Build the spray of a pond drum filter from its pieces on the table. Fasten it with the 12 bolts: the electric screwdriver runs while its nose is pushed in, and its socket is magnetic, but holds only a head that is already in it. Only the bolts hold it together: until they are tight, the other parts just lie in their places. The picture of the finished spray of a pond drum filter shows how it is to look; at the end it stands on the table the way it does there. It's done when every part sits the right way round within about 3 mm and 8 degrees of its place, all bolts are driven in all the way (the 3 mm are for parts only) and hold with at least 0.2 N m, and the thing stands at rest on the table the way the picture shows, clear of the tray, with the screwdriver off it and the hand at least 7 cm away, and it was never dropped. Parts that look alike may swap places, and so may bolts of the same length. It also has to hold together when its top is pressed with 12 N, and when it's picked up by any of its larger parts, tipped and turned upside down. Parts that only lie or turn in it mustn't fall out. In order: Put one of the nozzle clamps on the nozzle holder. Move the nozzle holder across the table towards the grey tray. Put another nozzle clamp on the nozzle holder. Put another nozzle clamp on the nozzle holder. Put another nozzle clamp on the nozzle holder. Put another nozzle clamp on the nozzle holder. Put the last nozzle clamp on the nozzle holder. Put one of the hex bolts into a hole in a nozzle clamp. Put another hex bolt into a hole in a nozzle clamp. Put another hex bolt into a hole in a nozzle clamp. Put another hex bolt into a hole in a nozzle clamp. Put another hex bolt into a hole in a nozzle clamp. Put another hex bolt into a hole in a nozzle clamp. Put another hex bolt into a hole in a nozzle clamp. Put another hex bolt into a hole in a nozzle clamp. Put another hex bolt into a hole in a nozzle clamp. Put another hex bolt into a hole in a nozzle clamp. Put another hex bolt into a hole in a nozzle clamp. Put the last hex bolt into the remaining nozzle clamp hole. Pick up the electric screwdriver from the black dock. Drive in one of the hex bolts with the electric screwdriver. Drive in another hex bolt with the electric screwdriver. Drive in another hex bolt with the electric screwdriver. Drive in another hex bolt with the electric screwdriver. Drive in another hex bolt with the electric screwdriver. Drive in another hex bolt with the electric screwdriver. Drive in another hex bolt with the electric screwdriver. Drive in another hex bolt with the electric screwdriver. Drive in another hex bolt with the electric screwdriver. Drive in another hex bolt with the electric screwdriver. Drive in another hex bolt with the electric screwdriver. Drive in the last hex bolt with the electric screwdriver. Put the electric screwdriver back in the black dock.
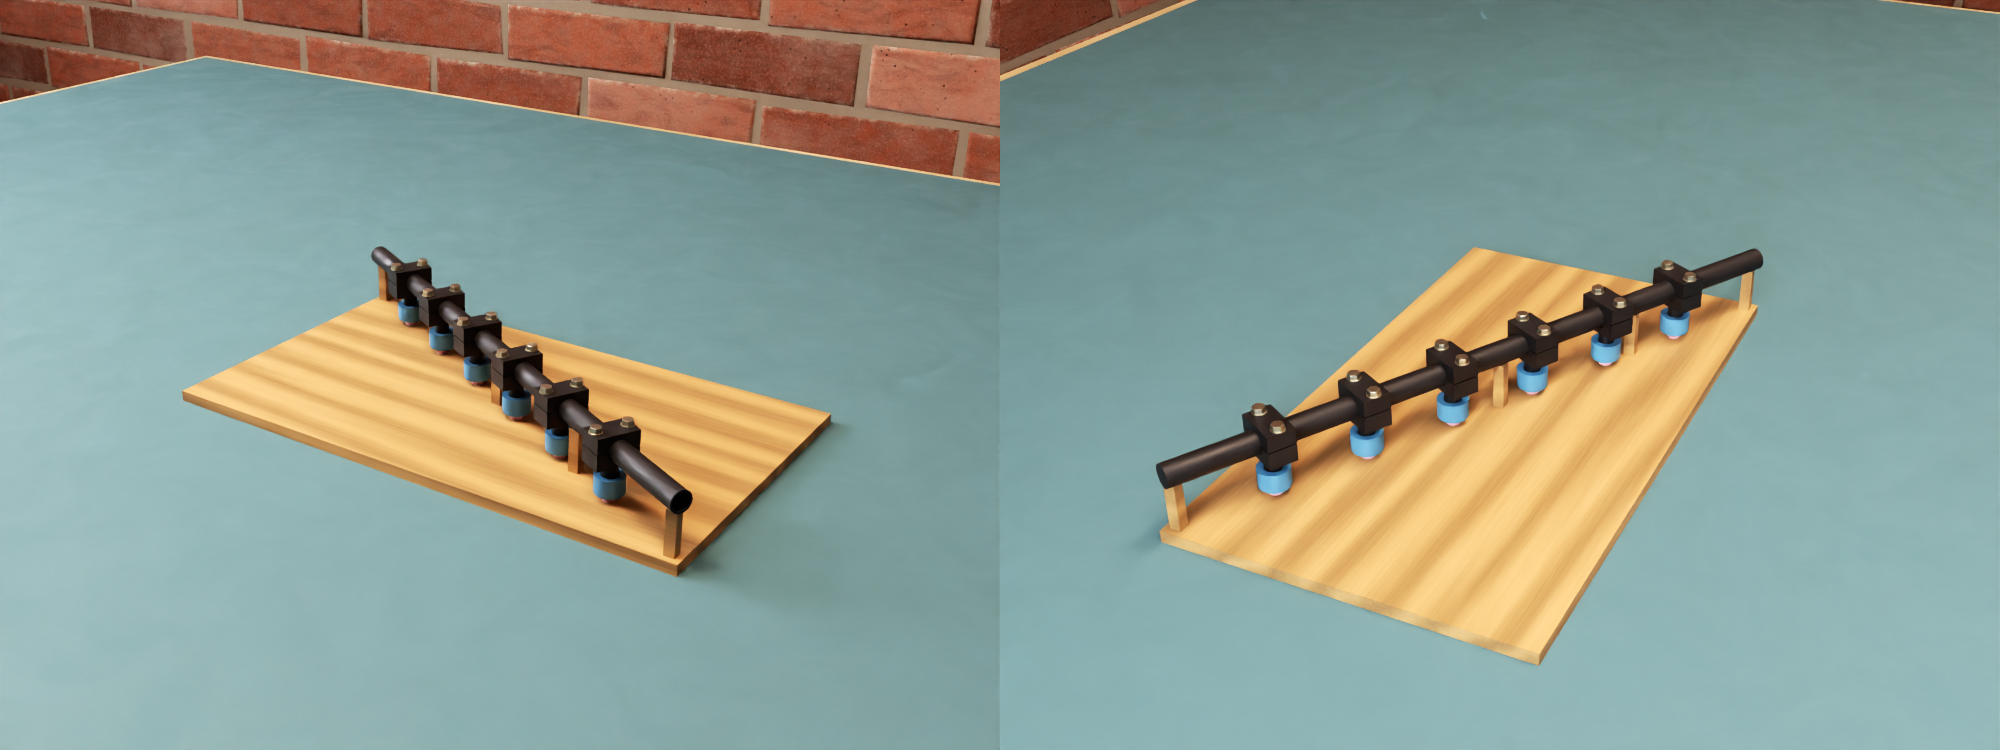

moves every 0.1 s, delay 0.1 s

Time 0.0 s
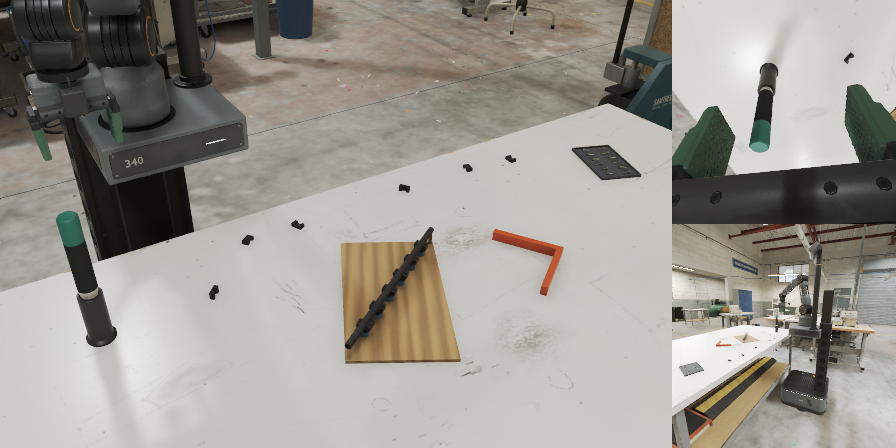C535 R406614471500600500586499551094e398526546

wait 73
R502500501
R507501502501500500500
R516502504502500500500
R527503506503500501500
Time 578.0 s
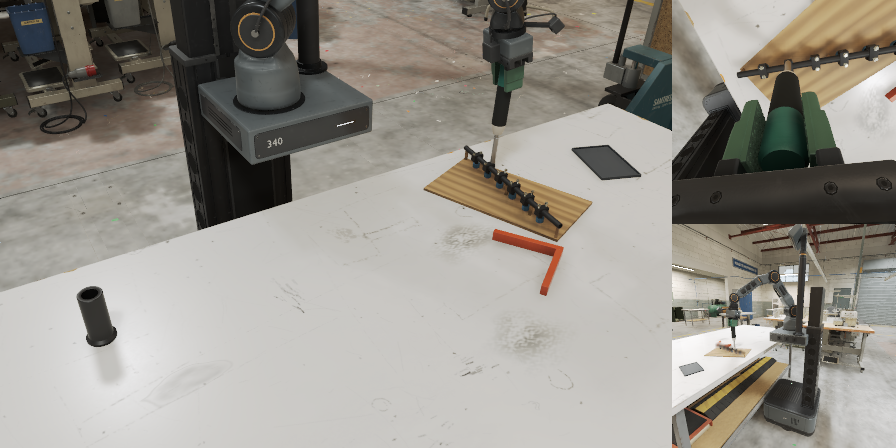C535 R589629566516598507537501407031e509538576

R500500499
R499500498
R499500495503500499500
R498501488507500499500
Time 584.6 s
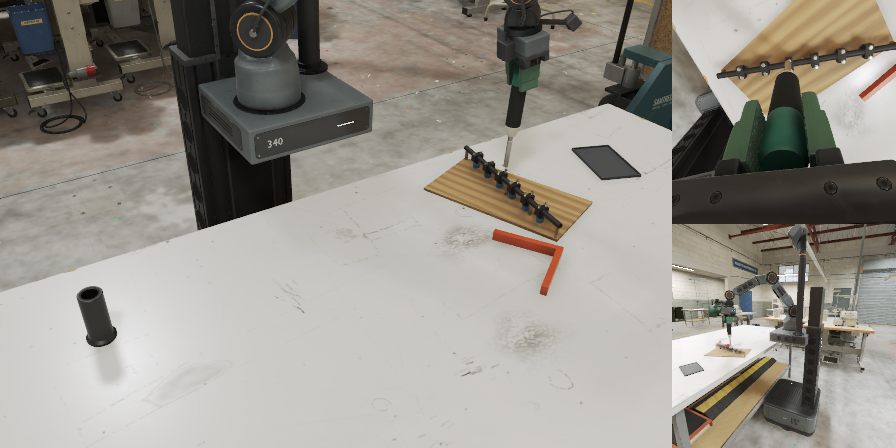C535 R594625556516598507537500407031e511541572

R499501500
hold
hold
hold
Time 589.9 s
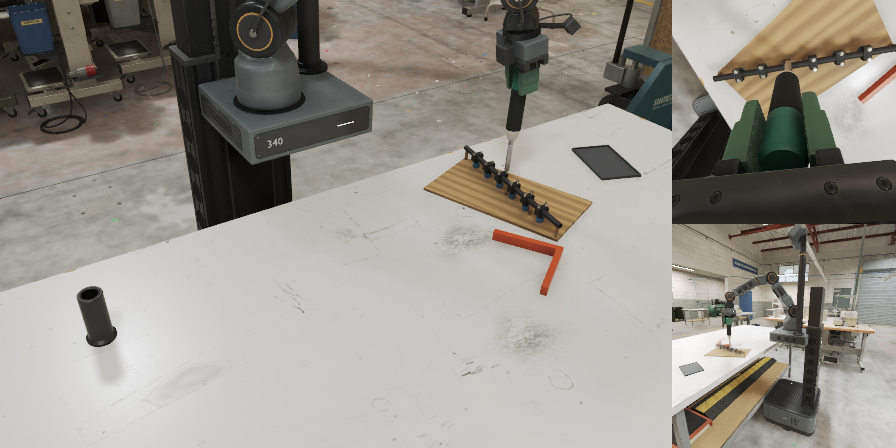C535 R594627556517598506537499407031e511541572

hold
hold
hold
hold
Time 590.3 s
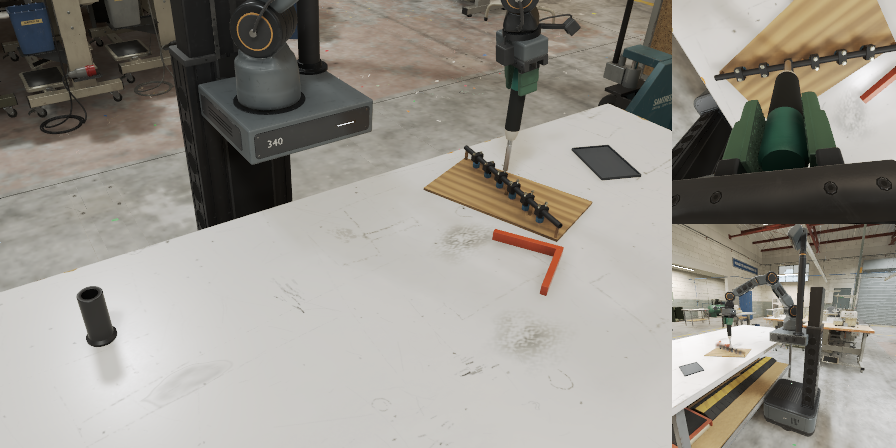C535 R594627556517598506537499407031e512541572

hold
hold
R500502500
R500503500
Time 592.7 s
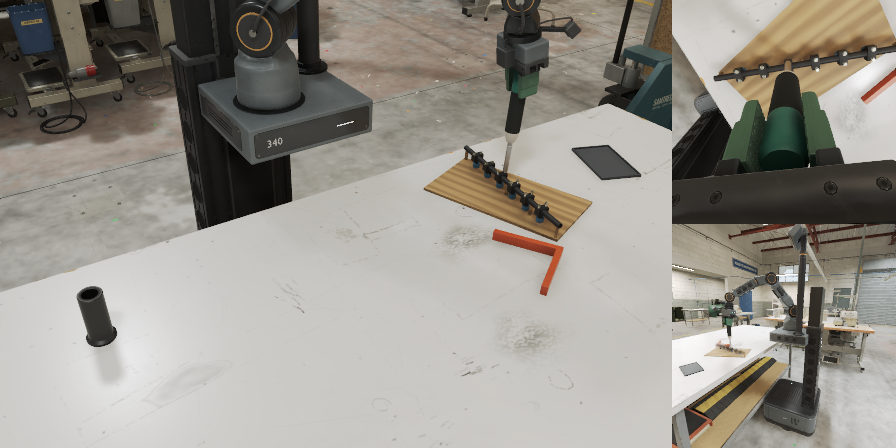C535 R594628556516599506537500407031e513542572

hold
hold
hold
hold
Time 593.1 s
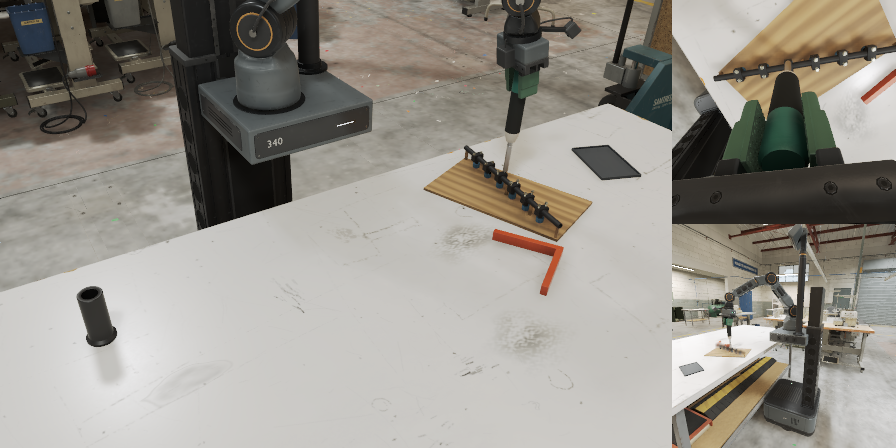C535 R594628556516599506537500407031e513542572

R500504500
hold
hold
hold
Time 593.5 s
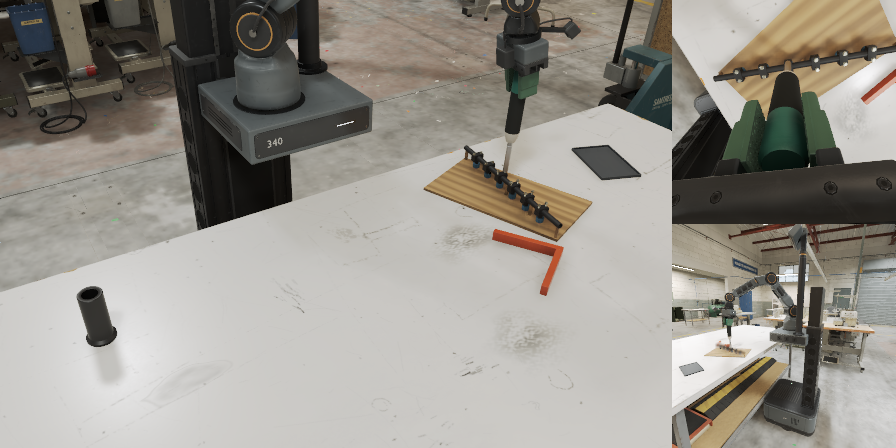C535 R594628556516598506537500407031e513542572

hold
hold
hold
R500504500
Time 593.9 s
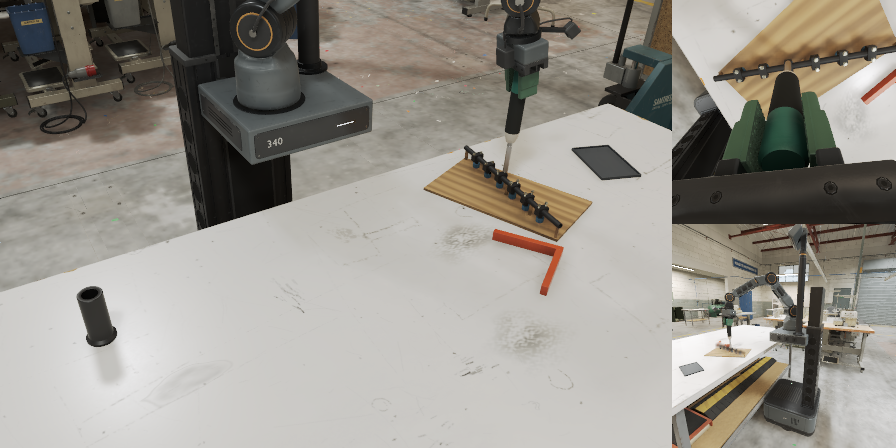C535 R594628556516598506537500407031e513542572

hold
hold
hold
hold
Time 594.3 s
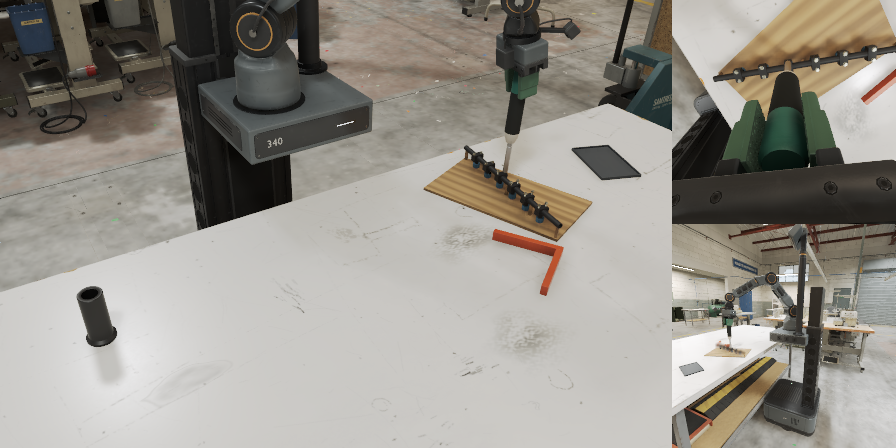C535 R594629556516598506537500407031e513542572

R501504500
hold
hold
R500504500
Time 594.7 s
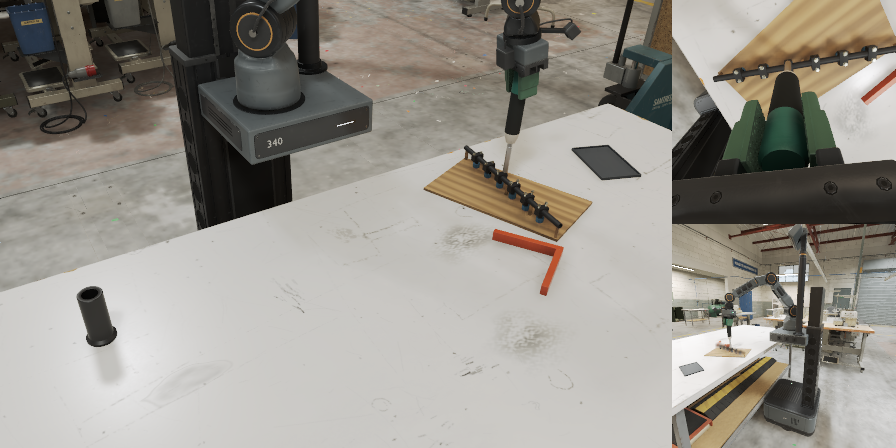C535 R594629556516599506537500407031e513542572

hold
hold
hold
hold
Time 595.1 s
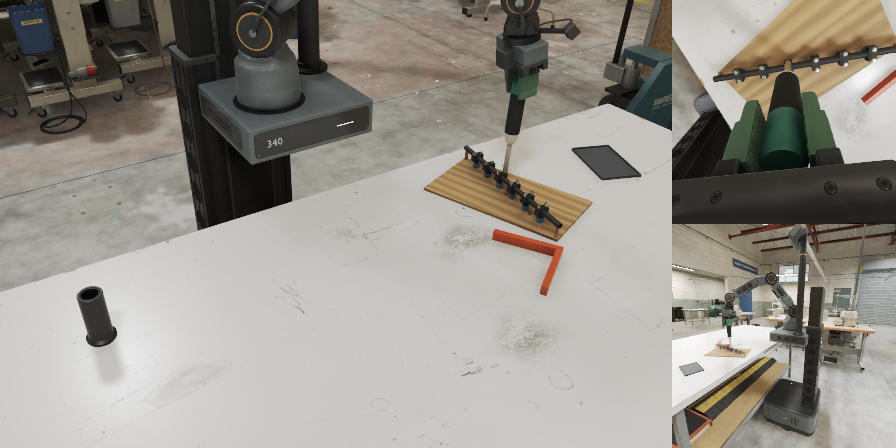C535 R594629556516598506537500407031e513542572

hold
R500504500
hold
hold
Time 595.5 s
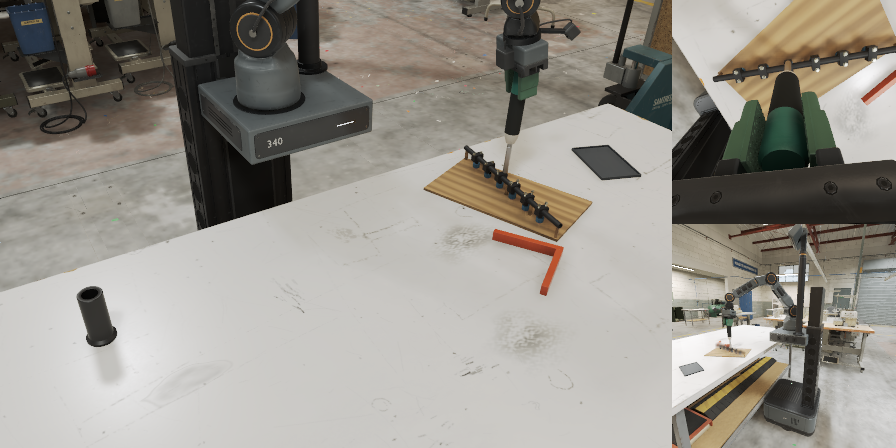C535 R594629556516598506537500407031e513542572

R501504499
hold
R500504500
hold
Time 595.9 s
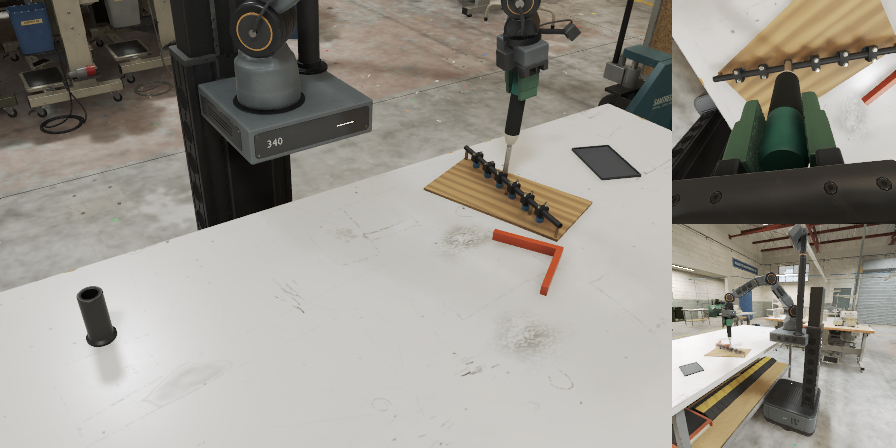C535 R594629556516599507537500407031e513542572

hold
hold
hold
hold
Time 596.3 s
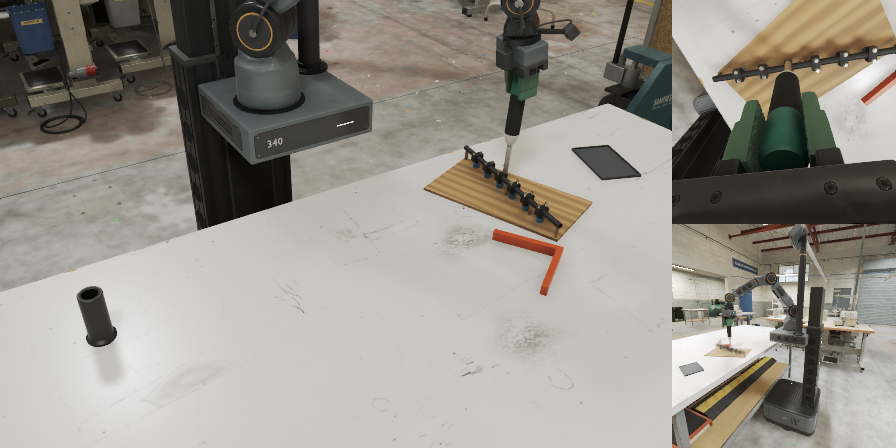C535 R594629556516598507538500408031e513542572

hold
hold
hold
R500504500
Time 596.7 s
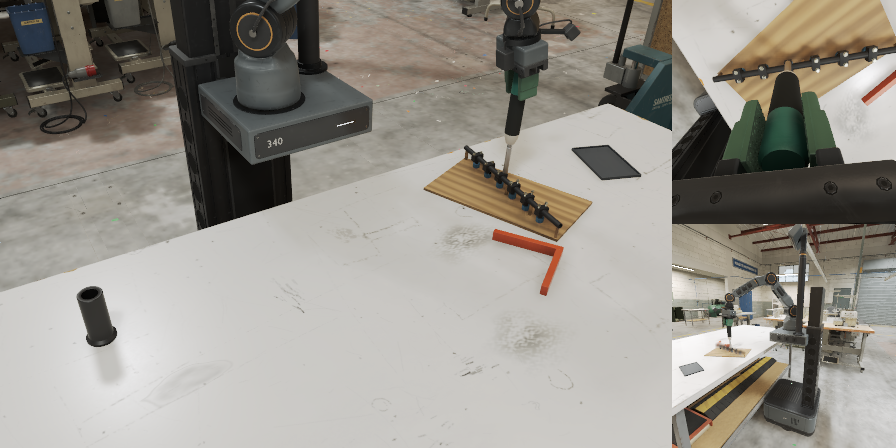C535 R594629556516598507537500407031e513542572

hold
hold
hold
hold
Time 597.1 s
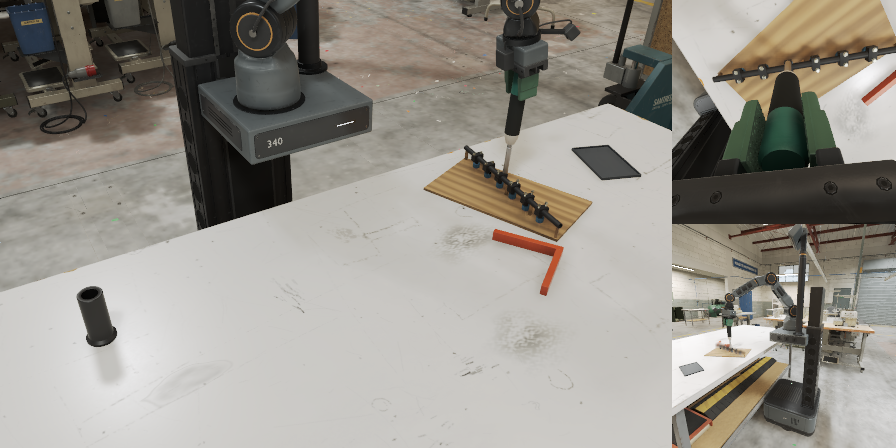C535 R594629556516598506537500407031e513542572

hold
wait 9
R500503500
R500502500
R500500499
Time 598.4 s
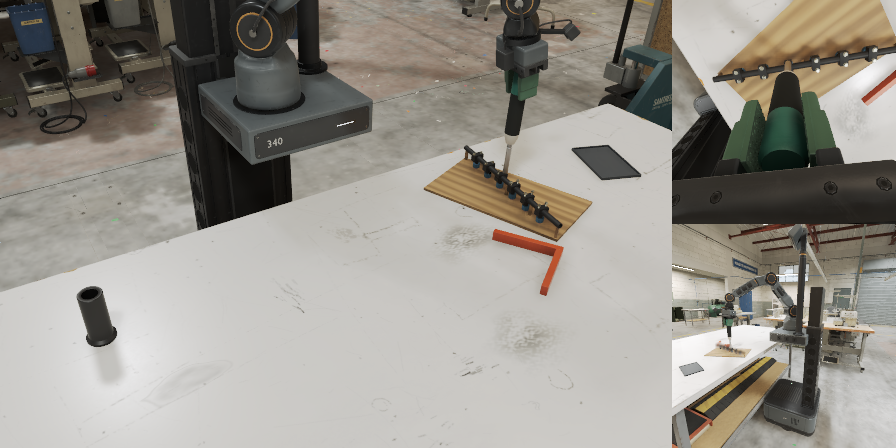C535 R594629556516598506537500407031e513542572

R500499498501500500500
R499499492505500499500
R498501485509500498500
R498502480512500498500
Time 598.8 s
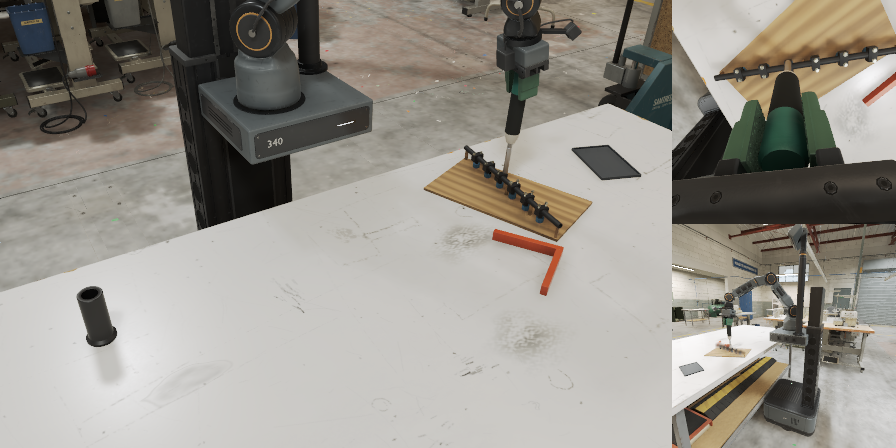C535 R593628553517598512538505407031e512542570

R498504478513500498500
R498505478514501498500
R498506478514501497500
R498507480512500497500
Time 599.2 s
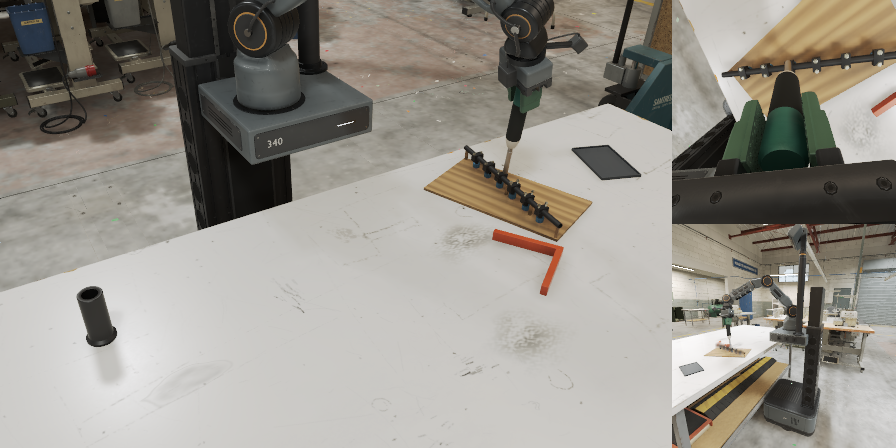C535 R592630544519593532538523410031e514546562

R498507483510500497500
R499502490506501498500
R500496497
R501492502498500500500
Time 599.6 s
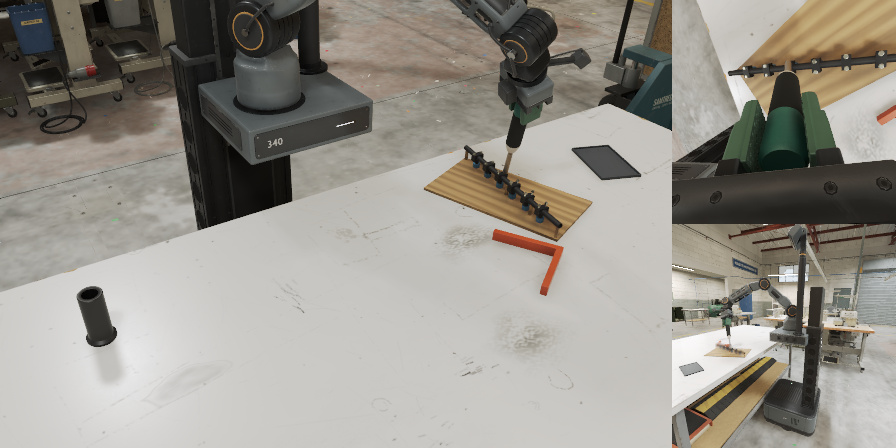C535 R592631538521587544538534414031e515550555

R502490505496500501500
R502488513491500503500
R502486522484500505500
R498487527481500504500
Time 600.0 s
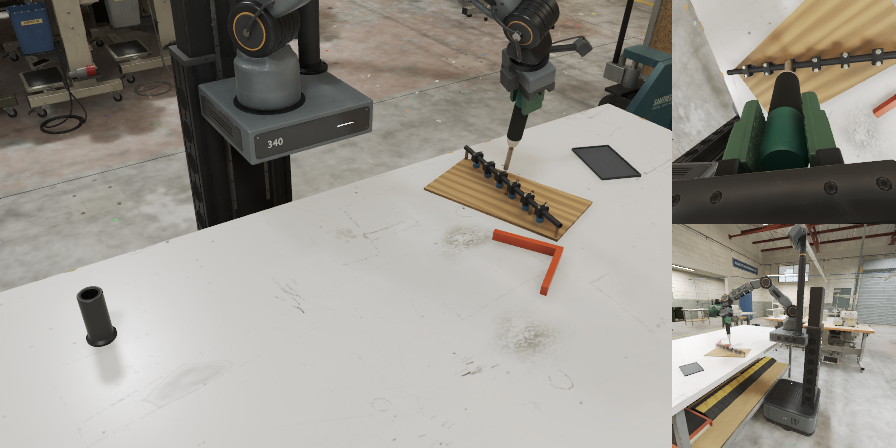C535 R592627542518592534537525411031e514547558

R493490528481500501500
R493493521486500499500
R495495513491499499500
R497498506
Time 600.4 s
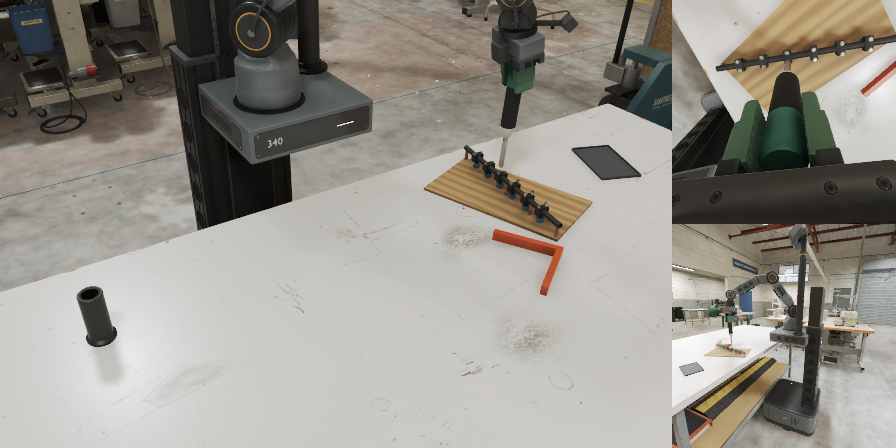C535 R590624552517598511537504407031e509539570

R499499502499500500500
R500499501
hold
hold
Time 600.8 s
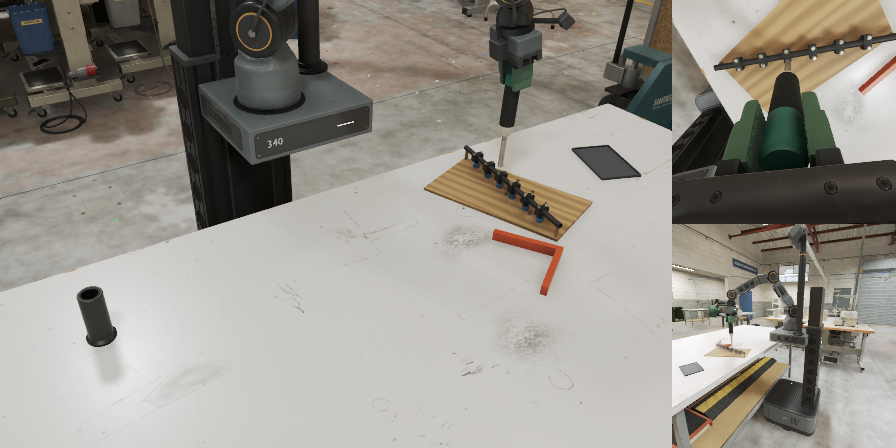C535 R590624554517598507537501407031e508538572

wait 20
R499500500
R499502499
R499503499
R499503500
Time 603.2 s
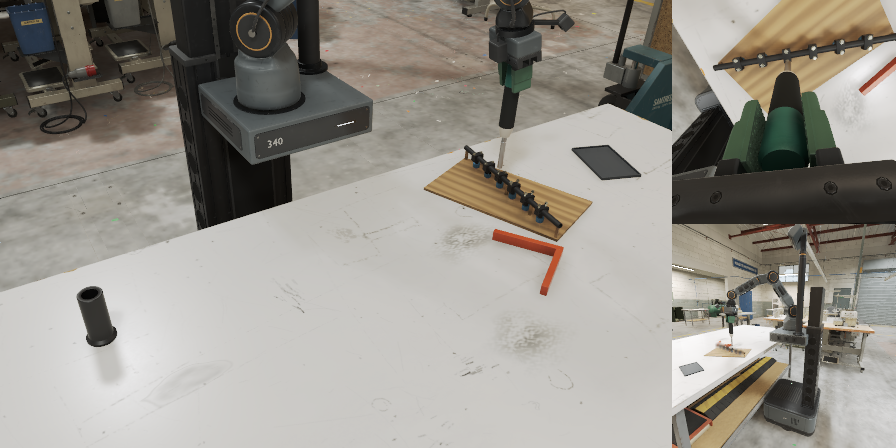C535 R590625554517598508537501407031e508538571

R500503501
R500502501
R499502500
R499502500
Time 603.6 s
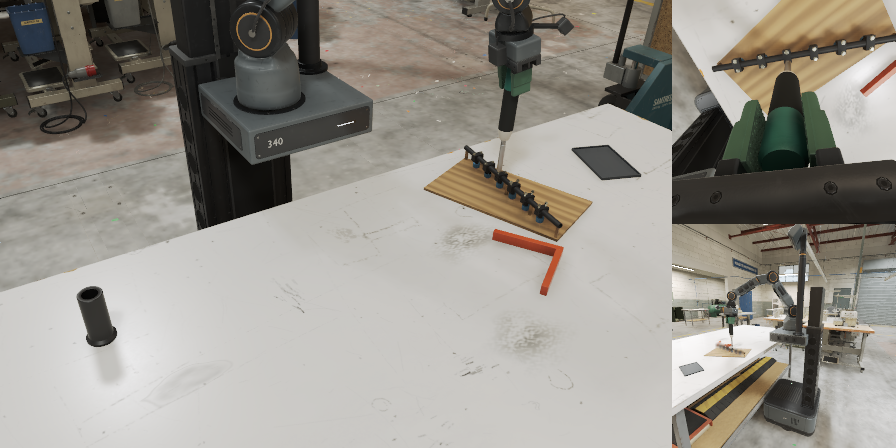C535 R590626554517598508537501407031e508539571

R500502499
R500503499
hold
R500499500500500500500
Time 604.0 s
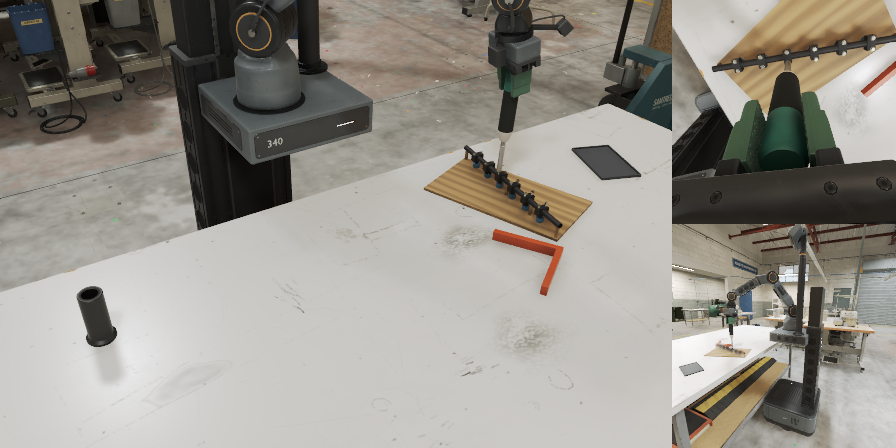C535 R590627554517598508537501407031e509539571

hold
hold
hold
hold
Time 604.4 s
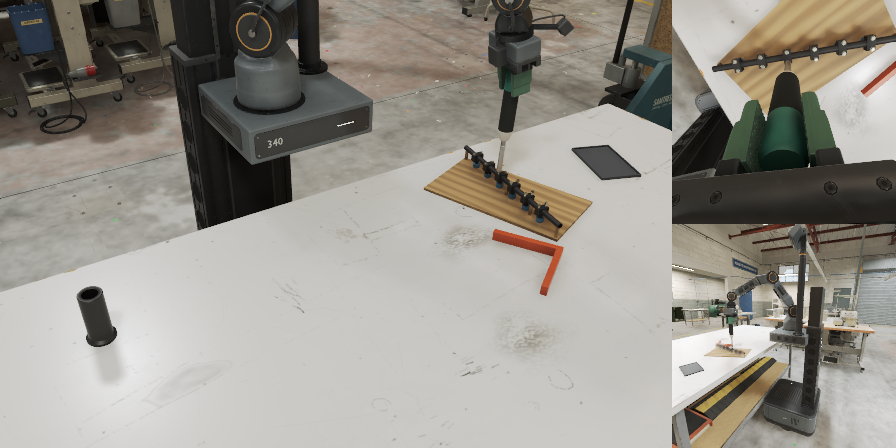C535 R590626554517598508537501407031e509539571

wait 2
R499500500499500500500
R499502500
R500503500
R500504499
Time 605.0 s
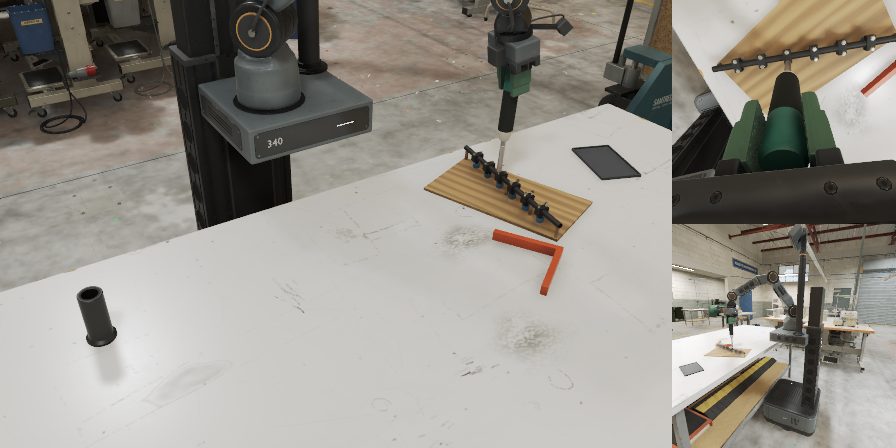C535 R589627554518598508537501407031e508539571

hold
hold
R500503500
hold
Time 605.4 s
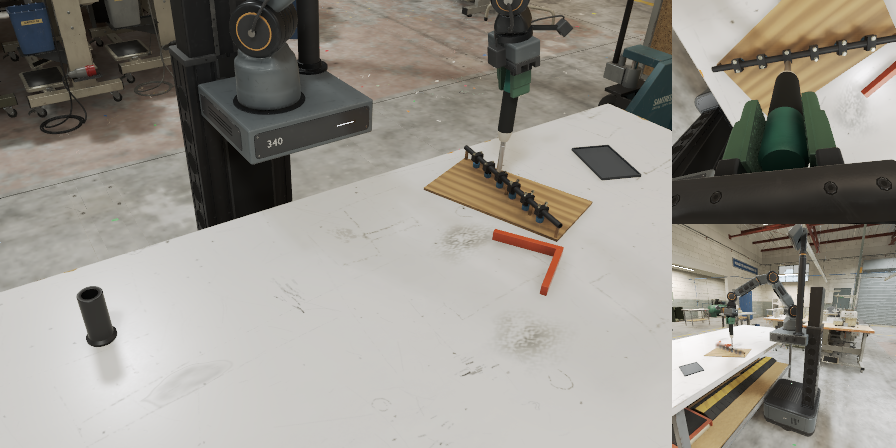C535 R589627554518598508537501407031e509539571

hold
hold
hold
hold
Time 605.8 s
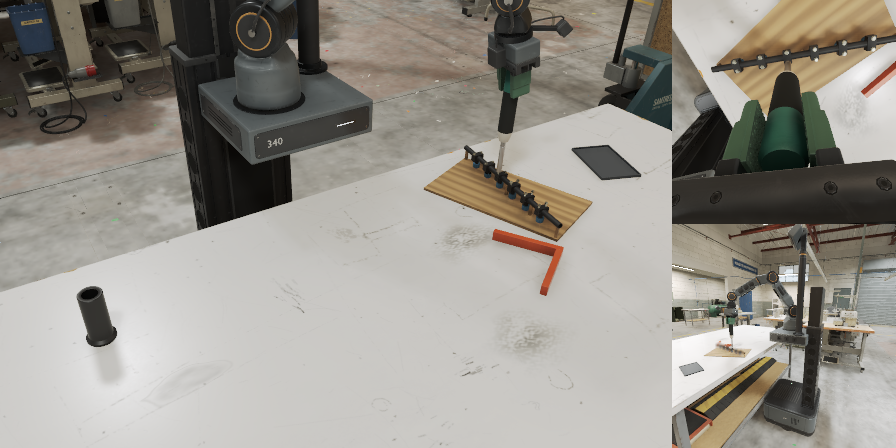C535 R589627554517598508537501407031e509539571

R500503499
hold
R500503499
R500504499
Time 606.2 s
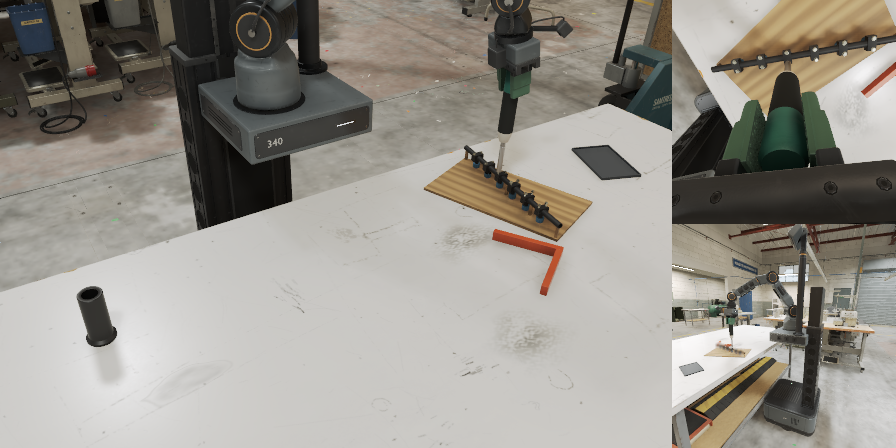C535 R590627554517598508537501407031e509539571

hold
R500504500
hold
hold
